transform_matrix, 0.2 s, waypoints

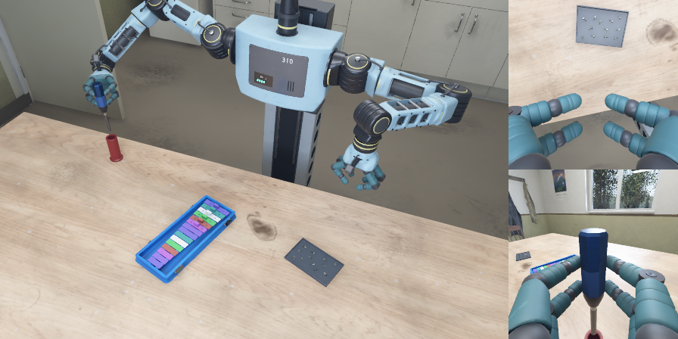R 360 -523 258, 79 61 -7, 61 -79 0, 23, tips 19 -19 130, 19 20 131, -19 20 131, -19 -19 131. L 363 339 231, 0 0 -100, -18 -98 0, 23, tips 19 20 109, 19 -20 109, -19 -20 109, -19 20 109. Base. Camera 1201 403 987, -68 -29 -67, -42 91 3
right matrix: 0.055 0.614 0.788 0.360 0.040 -0.789 0.613 -0.523 0.998 -0.002 -0.068 0.258; gripper: 0.023; thumb: 0.019 -0.019 0.130; index: 0.019 0.020 0.131; middle: -0.019 0.020 0.131; ring: -0.019 -0.019 0.131
left matrix: 0.984 -0.181 -0.001 0.363 -0.181 -0.984 0.000 0.339 -0.001 0.001 -1.000 0.231; gripper: 0.023; thumb: 0.019 0.020 0.109; index: 0.019 -0.020 0.109; middle: -0.019 -0.020 0.109; ring: -0.019 0.020 0.109
base: 0.000 0.000 0.000

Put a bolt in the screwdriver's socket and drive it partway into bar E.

right matrix: 0.051 0.616 0.786 0.361 0.038 -0.787 0.615 -0.523 0.998 -0.002 -0.064 0.274; gripper: 0.008; thumb: 0.019 0.006 0.117; index: 0.019 -0.018 0.107; middle: -0.019 -0.017 0.108; ring: -0.019 0.019 0.107
left matrix: 0.983 -0.181 -0.001 0.363 -0.181 -0.983 -0.001 0.339 -0.001 0.001 -1.000 0.231; thumb: 0.019 0.019 0.109; index: 0.019 -0.019 0.109; ring: -0.019 0.019 0.109
